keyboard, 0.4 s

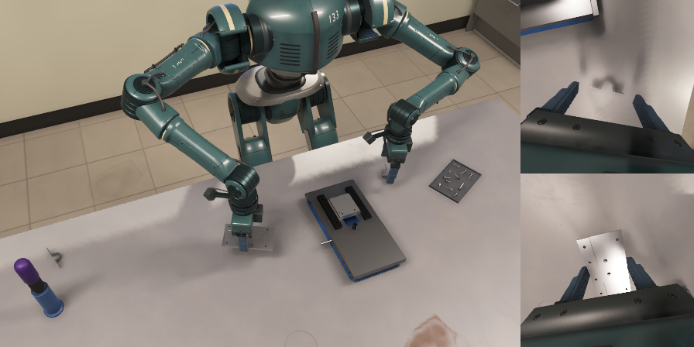R -42 1004 680, 0 100 0, 10 0 100, 67. L 377 1040 947, -1 100 0, 4 0 100, 98. Base. Camera 1091, 0 75 66, 100 0 0

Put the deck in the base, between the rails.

R> d84 r10 w36 q9 x10
